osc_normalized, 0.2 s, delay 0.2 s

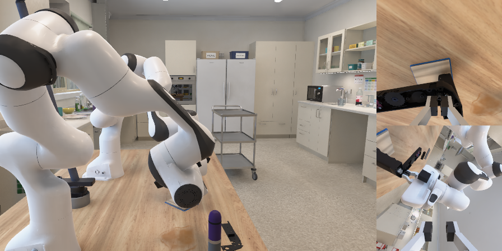R 453 -217 245, 0 100 0, -50 0 86, 20. L 479 -22 116, 0 0 -100, 54 -84 0, 4. Camera 425 -1118 524, 5 99 -16, 100 -5 0

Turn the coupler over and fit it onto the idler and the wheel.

[0.000, 0.000, 0.000, 0.000, 0.000, 0.000, 0.50, 0.005, 0.006, 0.000, 0.000, 0.000, 0.000, 0.92]
